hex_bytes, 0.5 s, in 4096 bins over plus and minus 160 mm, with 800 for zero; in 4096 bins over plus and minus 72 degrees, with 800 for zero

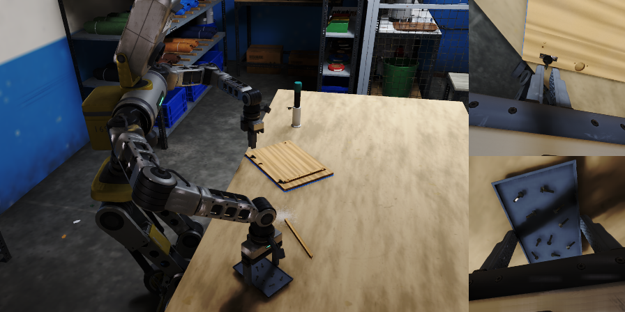R 47 865 822, 0 100 0, -76 0 -65, 96. L 43 816 1463, -1 100 0, 46 0 -89, 10. Base. Camera 888, -2 51 86, 100 4 0

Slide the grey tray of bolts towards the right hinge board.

4755C37FB7FB7F96D93C8800800800800800800E79800800800
